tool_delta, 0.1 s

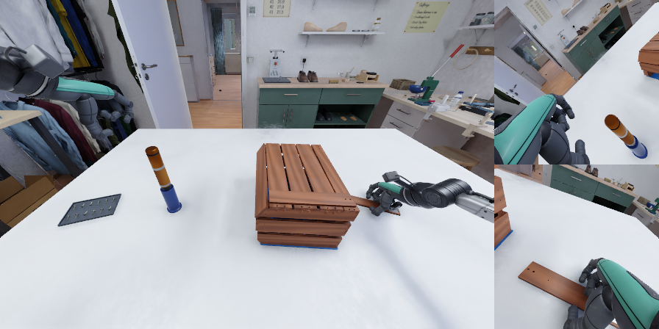R 429 461 387, -26 96 9, 35 1 94, 26, tips 16 18 106, 16 76 108, 6 43 74, -10 40 66, -21 39 60. L -307 169 372, 4 98 17, -25 18 -95, 25, tips 16 -19 107, 16 -75 108, 7 -44 74, -10 -40 66, -21 -39 60. Base. Head 0 23. Camera 1218, 0 59 81, 100 0 0

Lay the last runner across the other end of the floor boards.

R499499501500500500494t501504500i501495500m500500500r500501499l500500500 L500500500500500500499t500500500i500500500m500500499r500500500l500500500 B500500500
